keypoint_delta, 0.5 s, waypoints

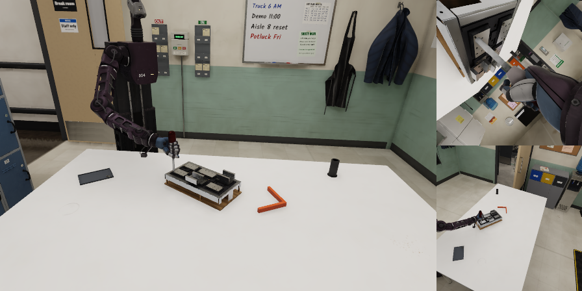R -164 497 1013, 57 12 -82, 80 17 58, 0, tips 30 53 87, 16 29 60, 5 28 60, -7 24 56, -18 24 54. Base. Camera 671, 1 41 91, 100 -2 0

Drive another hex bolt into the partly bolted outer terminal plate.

R500504502500502500500502500t498502499i501510486m500511491r499511489l499510484 B500500500
